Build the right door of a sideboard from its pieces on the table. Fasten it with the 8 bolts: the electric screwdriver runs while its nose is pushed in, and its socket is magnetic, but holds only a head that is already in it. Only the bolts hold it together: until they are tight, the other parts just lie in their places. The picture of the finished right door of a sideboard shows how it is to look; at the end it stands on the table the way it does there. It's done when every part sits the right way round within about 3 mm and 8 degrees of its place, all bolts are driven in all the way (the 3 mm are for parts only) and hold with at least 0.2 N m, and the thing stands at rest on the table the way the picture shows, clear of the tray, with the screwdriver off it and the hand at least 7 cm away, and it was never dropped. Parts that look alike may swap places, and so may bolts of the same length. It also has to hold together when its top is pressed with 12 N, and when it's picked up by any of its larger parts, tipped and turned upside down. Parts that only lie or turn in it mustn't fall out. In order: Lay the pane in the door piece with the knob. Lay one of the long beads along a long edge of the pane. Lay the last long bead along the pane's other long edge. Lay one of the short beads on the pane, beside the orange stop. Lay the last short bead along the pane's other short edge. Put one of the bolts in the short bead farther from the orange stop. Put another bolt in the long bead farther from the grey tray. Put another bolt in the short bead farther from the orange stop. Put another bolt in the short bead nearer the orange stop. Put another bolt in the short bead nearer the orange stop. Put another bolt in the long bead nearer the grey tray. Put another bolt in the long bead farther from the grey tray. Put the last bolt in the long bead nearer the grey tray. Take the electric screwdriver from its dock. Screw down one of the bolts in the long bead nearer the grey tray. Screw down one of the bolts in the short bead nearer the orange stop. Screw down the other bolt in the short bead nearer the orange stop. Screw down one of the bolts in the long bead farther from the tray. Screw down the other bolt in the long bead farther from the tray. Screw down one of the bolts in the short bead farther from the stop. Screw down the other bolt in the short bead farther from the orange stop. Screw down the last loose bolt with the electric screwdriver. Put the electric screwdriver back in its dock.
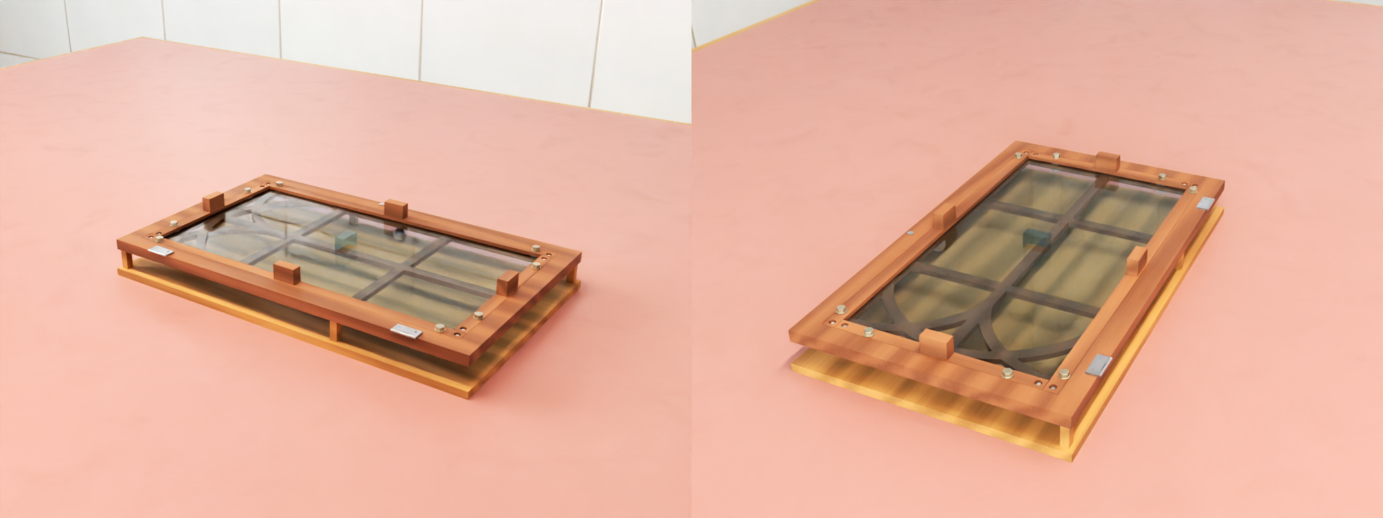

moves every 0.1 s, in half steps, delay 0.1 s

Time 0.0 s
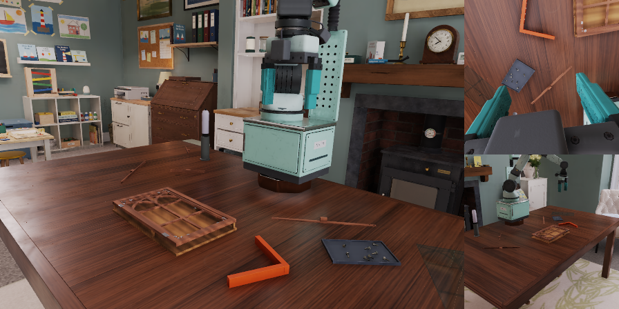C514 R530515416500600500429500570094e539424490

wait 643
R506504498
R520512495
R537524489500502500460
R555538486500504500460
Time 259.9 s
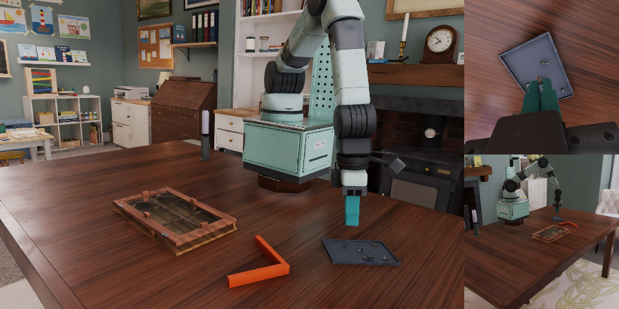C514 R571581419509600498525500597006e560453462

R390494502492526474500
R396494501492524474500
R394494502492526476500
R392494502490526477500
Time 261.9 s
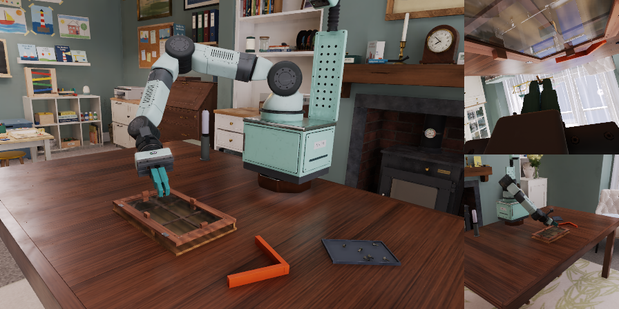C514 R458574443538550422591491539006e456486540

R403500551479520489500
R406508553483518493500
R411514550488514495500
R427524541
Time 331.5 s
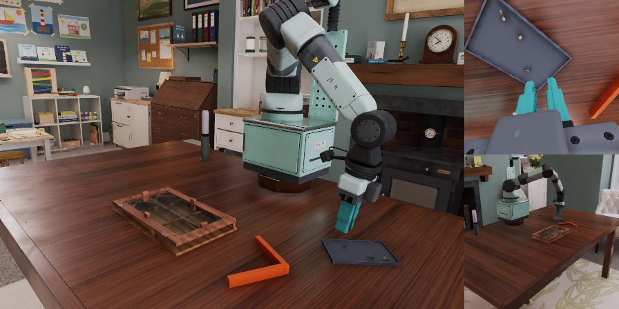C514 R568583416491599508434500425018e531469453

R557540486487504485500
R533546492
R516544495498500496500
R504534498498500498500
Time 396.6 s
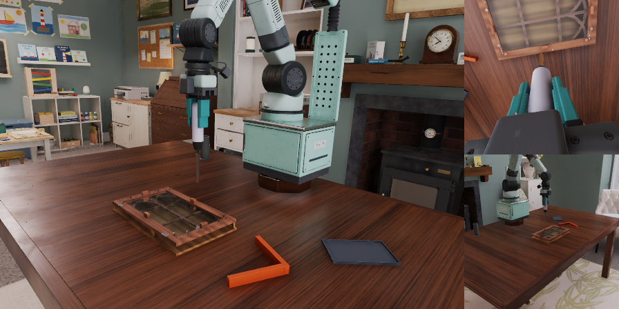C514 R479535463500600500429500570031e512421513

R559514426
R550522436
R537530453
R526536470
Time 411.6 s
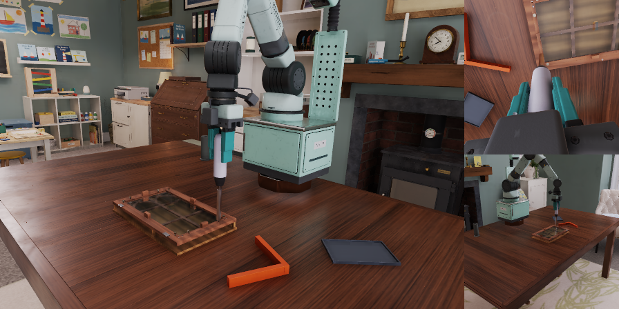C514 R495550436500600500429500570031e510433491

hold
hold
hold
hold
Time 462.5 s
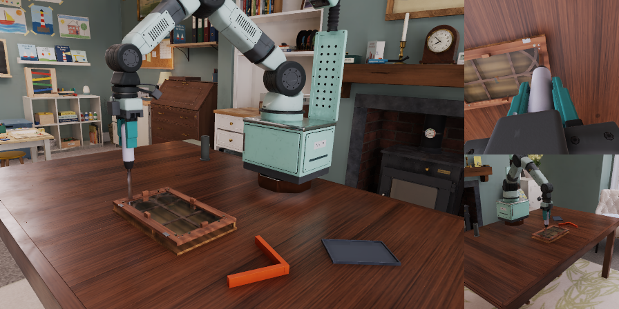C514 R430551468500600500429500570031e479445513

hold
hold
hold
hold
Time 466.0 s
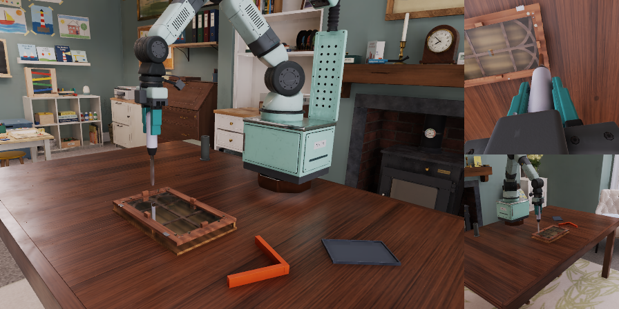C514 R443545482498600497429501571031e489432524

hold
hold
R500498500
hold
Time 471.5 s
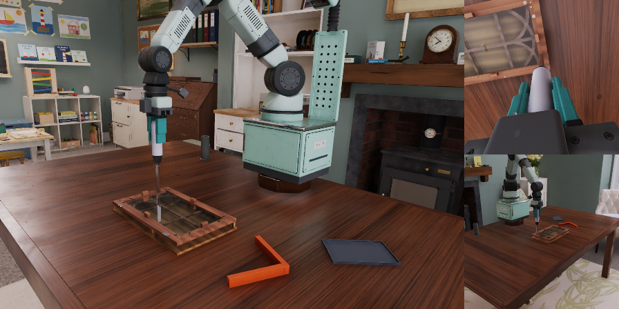C514 R447551485500600500430500571031e488433523

hold
hold
R502508502
hold
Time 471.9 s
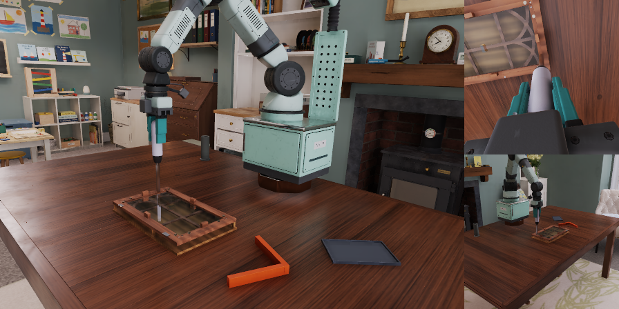C514 R447551485499600500430500571031e488433523

hold
hold
R502508502
hold
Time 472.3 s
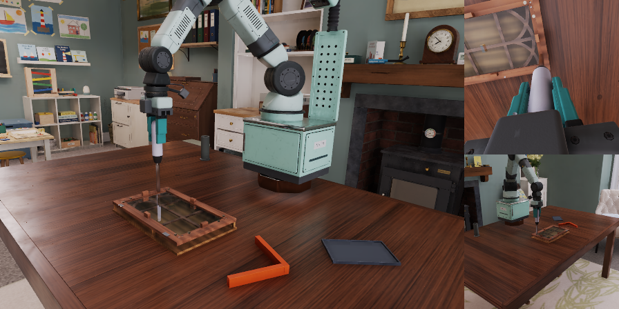C514 R447551485499600500430500571031e488433523

hold
R500508502
hold
R502508502
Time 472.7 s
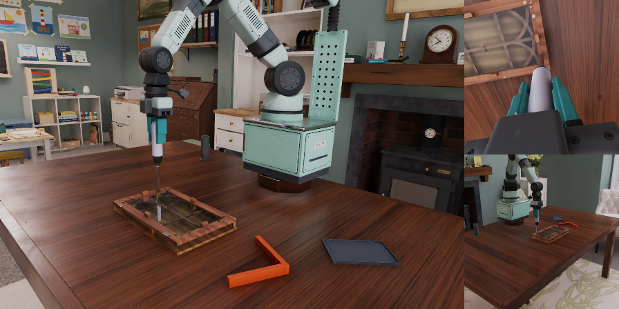C514 R447551485499600500430500571031e488433523

hold
hold
hold
hold
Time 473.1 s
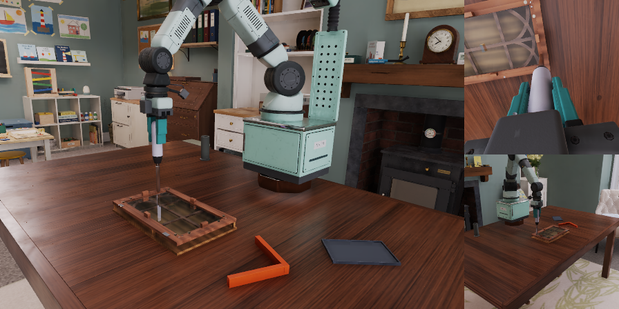C514 R447552485499600500429500571031e488433523

hold
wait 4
R502506500
R506502494506500504500
R513498485513500507500
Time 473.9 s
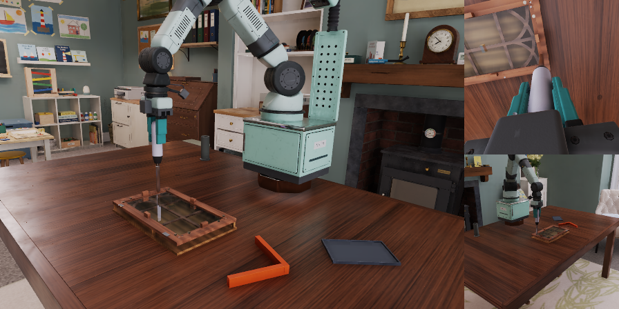C514 R447552485499600500430500571031e488433523

R522502472519500513500
R529506462525500518500
R533510458530498520500
R533512458530500520500
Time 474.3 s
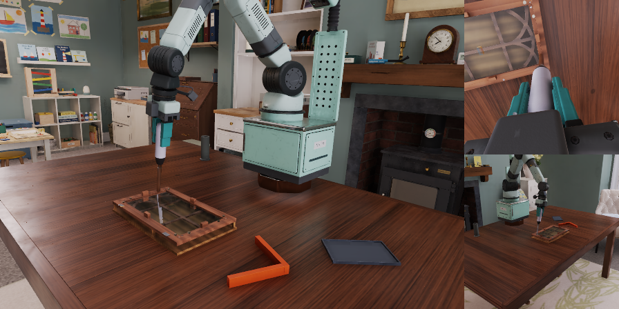C514 R451551478487598516431479569031e494432510

R531516460529500518500
R526514466523500514500
R513498485
R498478506494502494500
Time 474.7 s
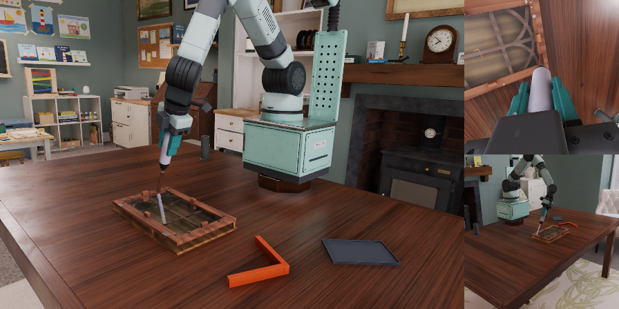C514 R457554471474590535435457562031e502437491

R486468523483502487500
R480470533475500482500
R481474539472500480500
R481478543472500480500
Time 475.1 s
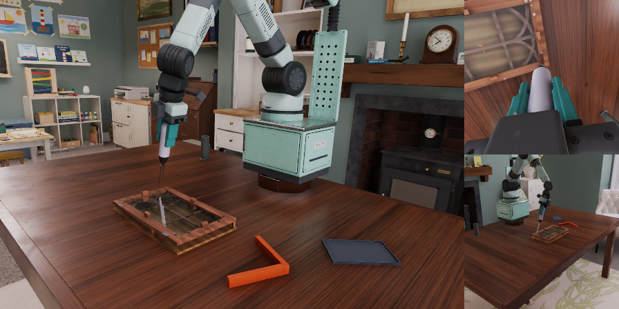C514 R454549476484596522432473568031e500432501

R485484541472500480500
R487490541473500482500
R496496534479500487500
R506498522489500493500
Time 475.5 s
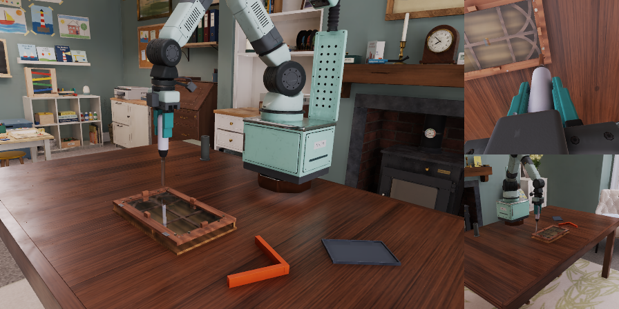C514 R451546484497600502430496571030e495429519

hold
hold
R500500500
hold
hold
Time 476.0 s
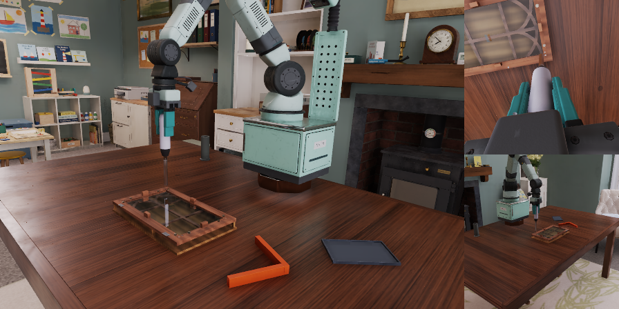C514 R452546486499600500430500571031e495428523

R500498500
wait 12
R502502502
R506504504
R508506505
R506506506
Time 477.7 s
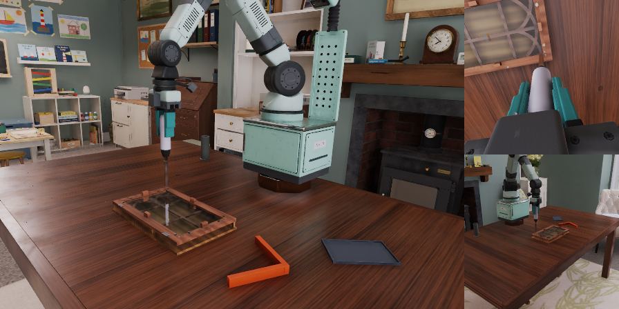C514 R453547486499600500430500571031e495428523

R506506504
R504506502
R500504500
R500504500
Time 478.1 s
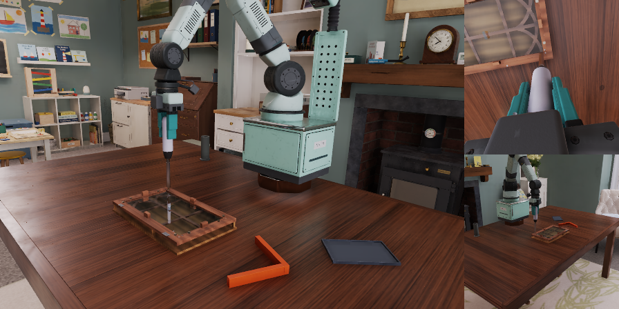C514 R454548487499600500430500571031e495428523

R500504500
R500506502
R500504500
R500504500
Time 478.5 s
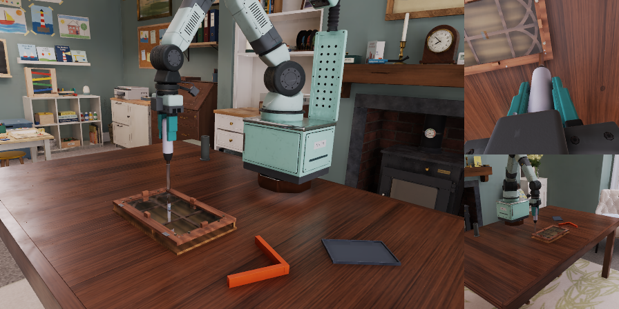C514 R454550487499600500430500571031e494429522

hold
R500506502
hold
R502506502
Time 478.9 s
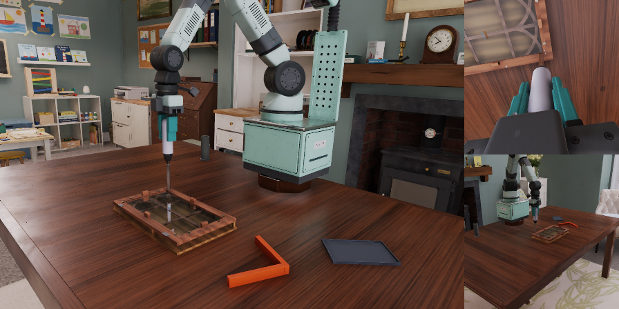C514 R454550487499600500430500571031e494429522

R502506500
hold
R500506500
R500508502
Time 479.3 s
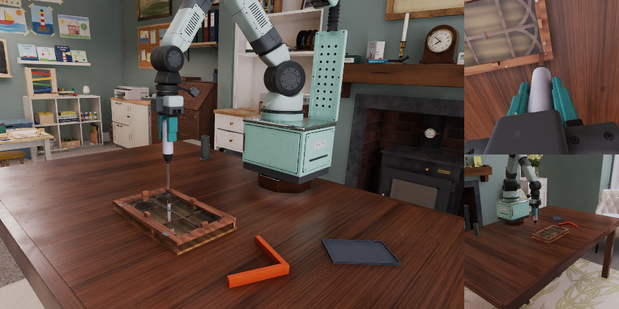C514 R454550487499600500430499571031e494429522

hold
hold
hold
hold
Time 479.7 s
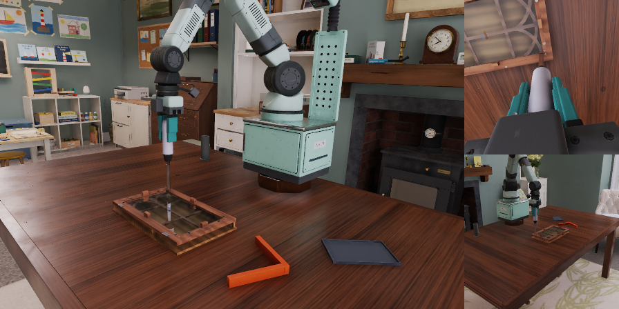C514 R454550487499600500430499571031e493429522

hold
hold
R500508500
hold
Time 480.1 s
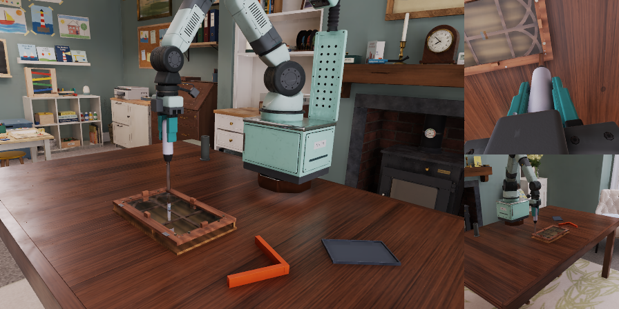C514 R454551487499600500430500571031e493429522

hold
R502506502
hold
Re492504507
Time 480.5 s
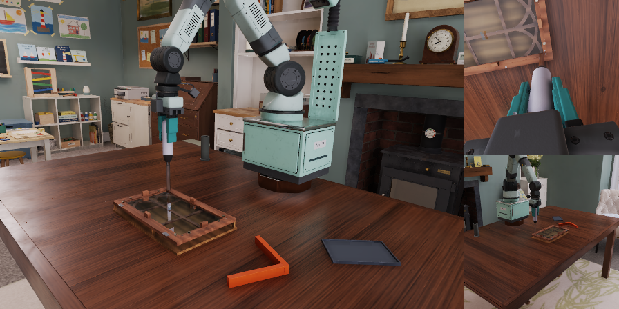C514 R454551487499600500430499571031e493429522

hold
hold
R500508500
hold
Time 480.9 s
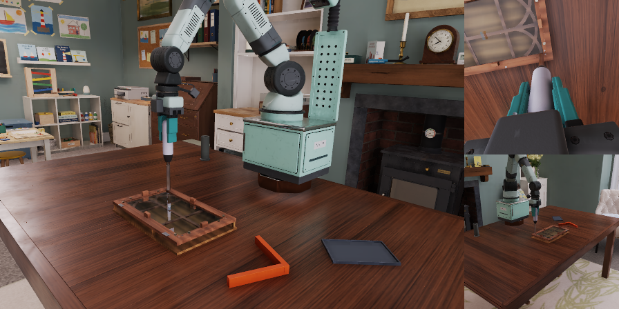C514 R454551487499600500430499571031e493429523

hold
hold
hold
hold
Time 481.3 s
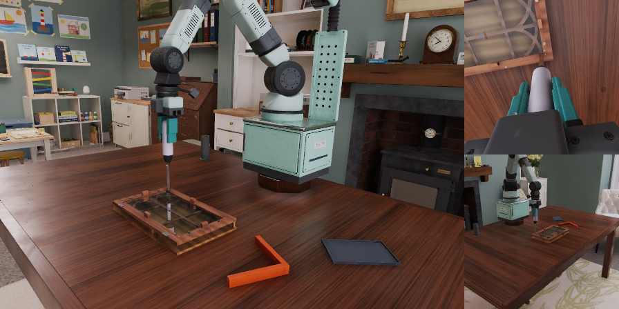C514 R454551487499600500430499571031e493430523

hold
R500508502
hold
hold
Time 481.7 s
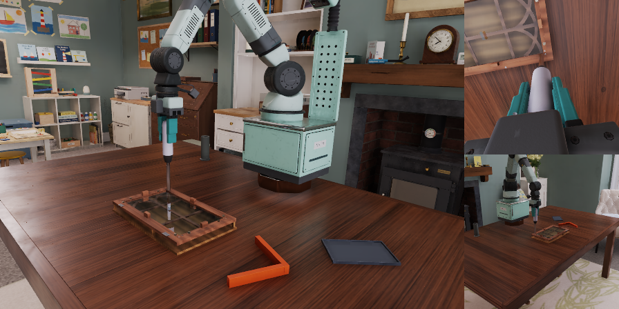C514 R454551487499600500430500571031e492430523

hold
hold
R502508500
hold
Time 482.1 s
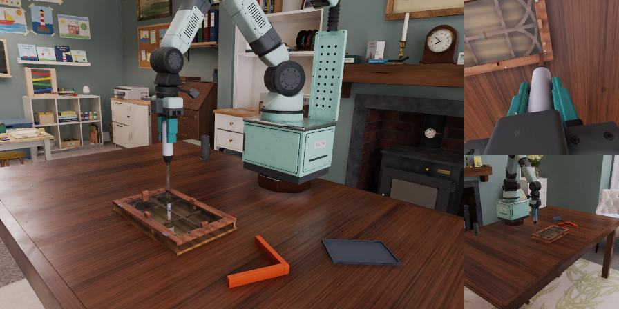C514 R454551487499600500430500571031e492430523

hold
hold
hold
hold
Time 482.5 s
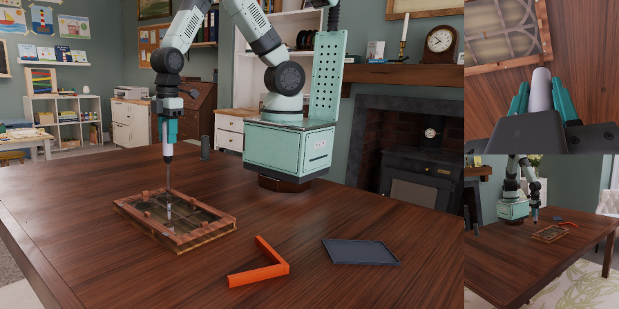C514 R454552487499600500430499571031e492430523

hold
hold
hold
hold
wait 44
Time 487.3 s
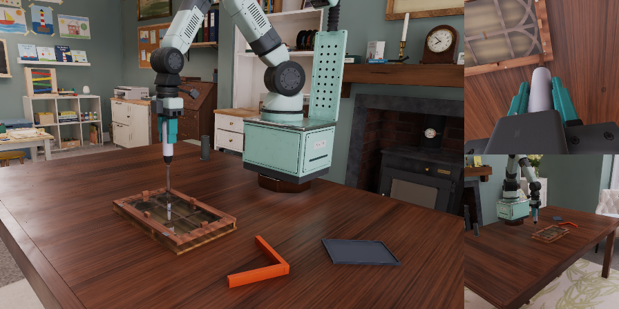C514 R454552487499600500430499571031e492430523

hold
hold
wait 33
R500506502
R497502508496500496500
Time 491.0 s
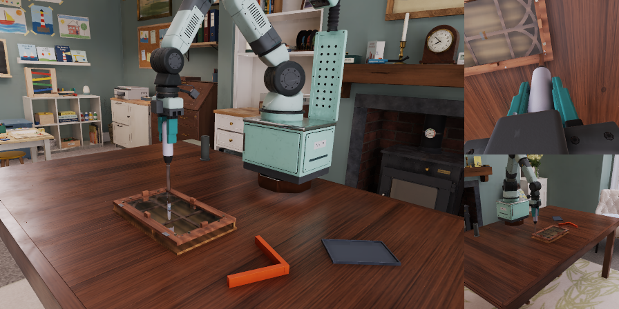C514 R454552487499600500430499571031e492430523

R489498517489500493500
R480500532481500485500
R471504540474500480500
R467508546470500480500
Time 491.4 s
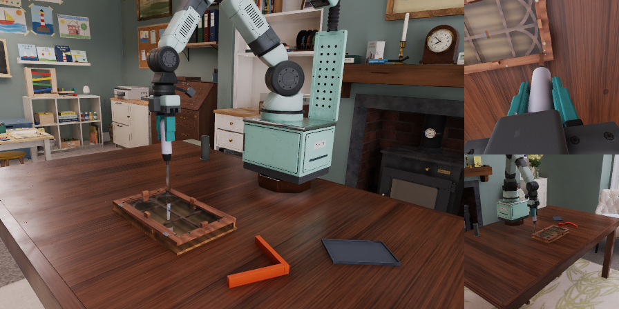C514 R452551490505600492430509570031e489431531

R469510544470500480500
R471512542473500482500
R475510536477500484500
R485492521487500491500
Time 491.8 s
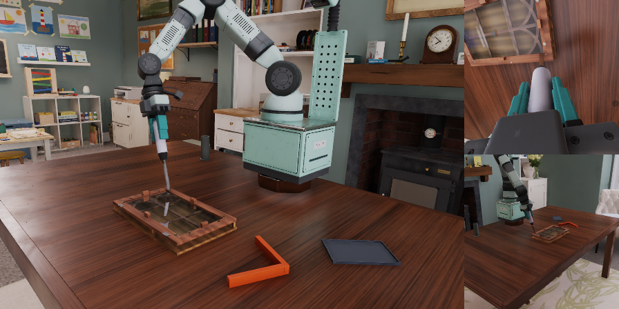C514 R445553499521593470433536565031e479441552

R495470510
R497452518500504500500
R497444536502506502500
R497446564504512504500
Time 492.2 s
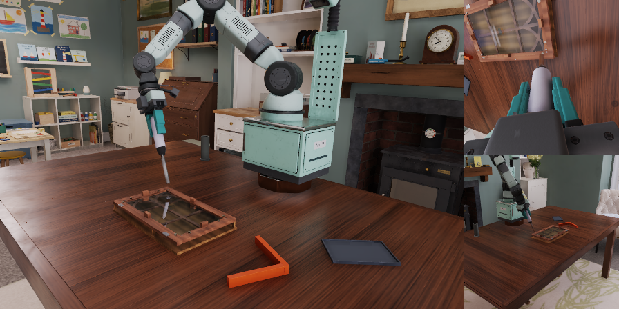C514 R443548503524590464435542563031e481441558

R496456585506516504500
R495466595508522503500
R495472595510524505500
R495474597510524505500
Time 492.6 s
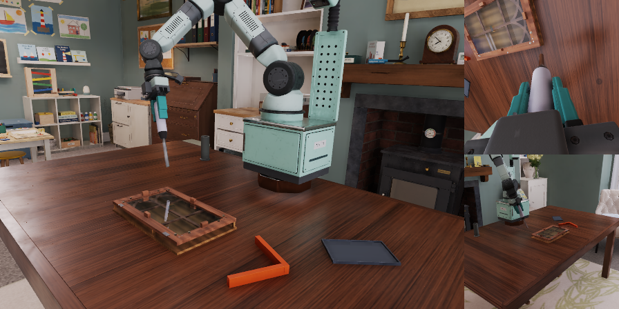C514 R442539519518592466442538572031e491433562

R497476594510524505500
R501478594512524503500
R503478592512524503500e539482511
R506478590512524503500
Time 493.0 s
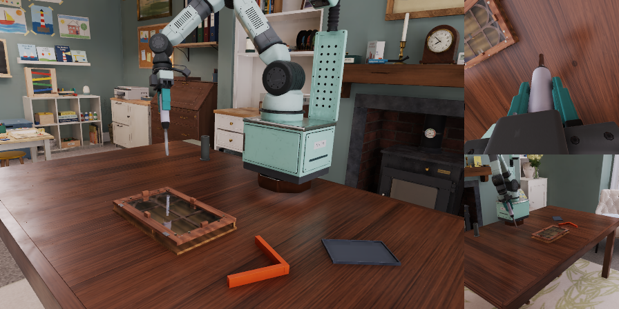C514 R442535537509595470453530583031e501427565

R511478593512524503500
R517478591512524501500
R522480589512524501500
R530480588512524501500
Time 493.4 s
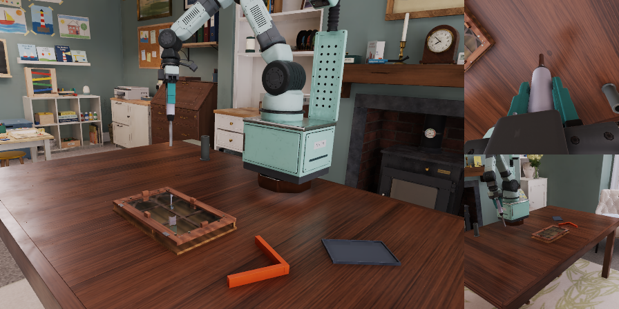C514 R444530559502598479470521593031e508424566

R536480584512522501500
R542480585512524499500
R546480581512524499500
R550482579512524499500
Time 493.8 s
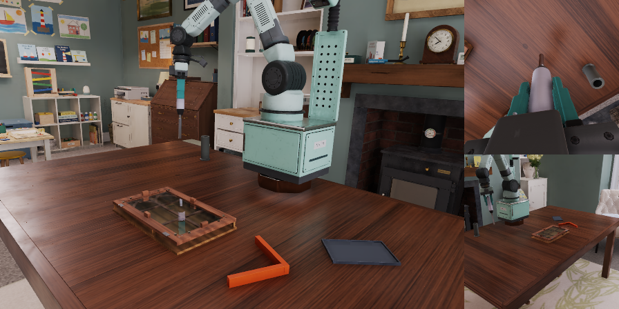C514 R451526577499599487486512598031e516420565

R552482576512524499500
R554482578512522497500
R550484577510518497500
R547492575508514497500e519500515
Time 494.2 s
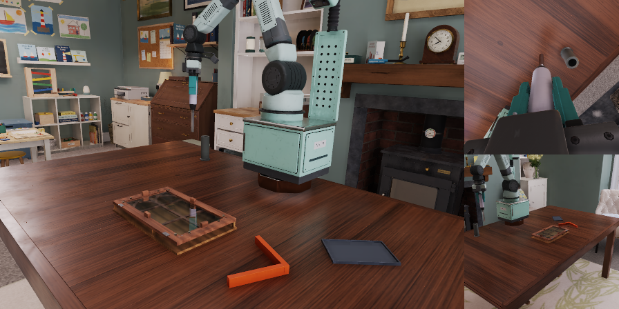C514 R462522593498600496504504600031e522418563

R543500571506510498500
R532514554
R521526539
R512530521
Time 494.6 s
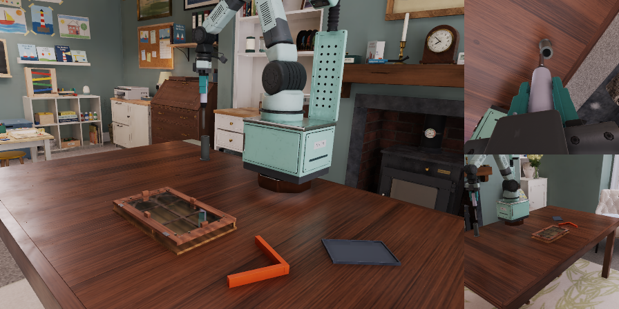C514 R471523607499600500511500599031e525418566

R505526508
R500514500
R500504498
hold
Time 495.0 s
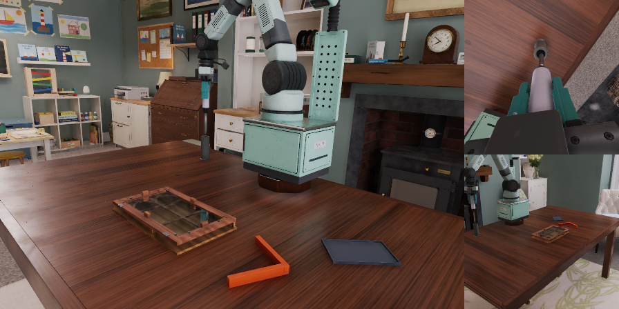C514 R472528610500600500511500599031e523420570

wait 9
R500500500
R498504500
R498506500
R498508500
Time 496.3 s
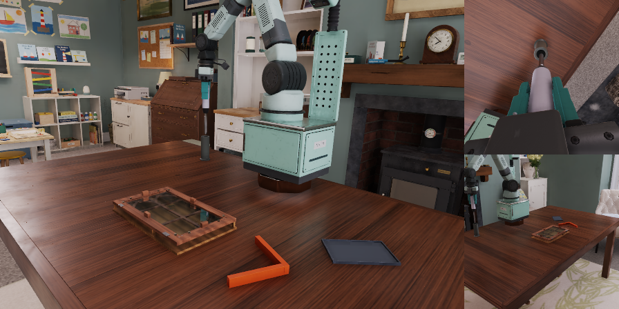C514 R472529610499600500511500599031e523420570

R500512500
R500516500
R500522500
R500530500
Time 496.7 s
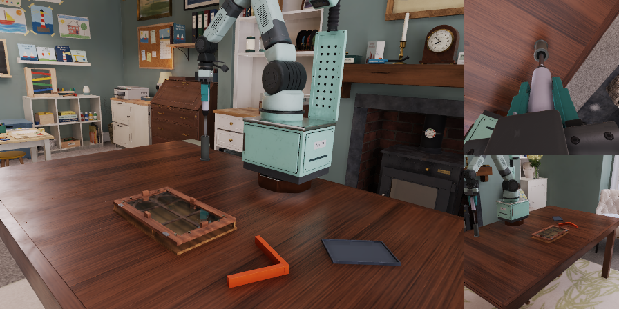C514 R472531610500600500511500599031e522421571

R502540500
R500552500
R500562498
R498562500
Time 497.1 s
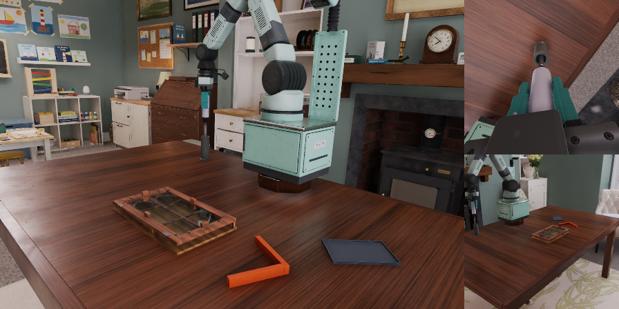C514 R472540610500600500511500599031e518424575

R500556500
R500550500
R500538500
R500526500
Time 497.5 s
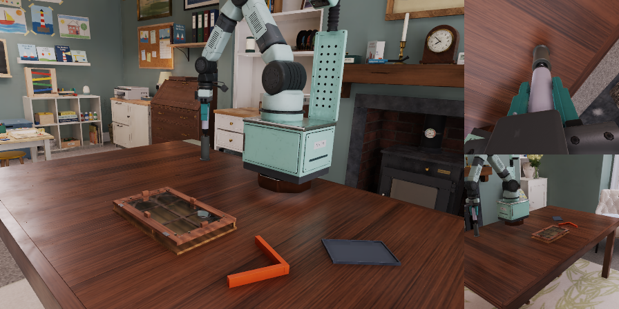C514 R472553610500600500511500599031e512429581

R500514500
R500504500
R500500500500500502500
hold
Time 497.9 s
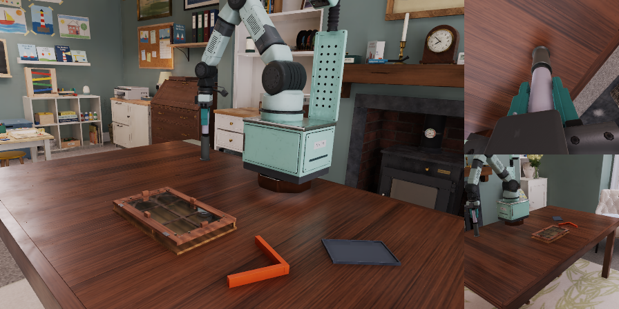C514 R472557610500600500511500599031e510431583

hold
hold
hold
R498500500500500500523
hold
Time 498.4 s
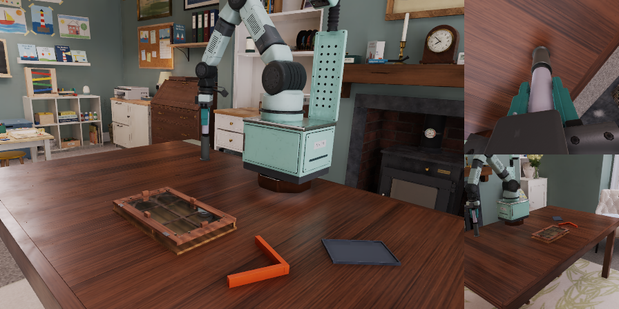C514 R472557610499600500511500599031e511431583

hold
hold
hold
hold
R500496500
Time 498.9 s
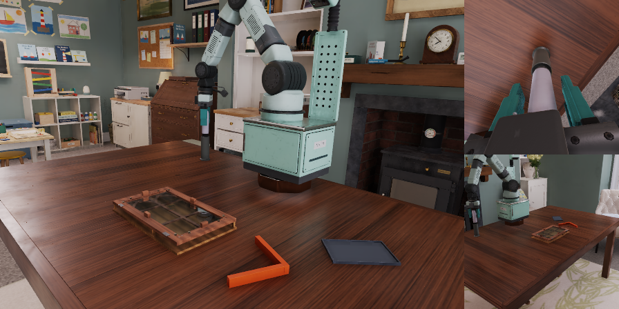C514 R472557610499600500511500599054e511431583

R500484500
R500466500
R502448500
R502434500
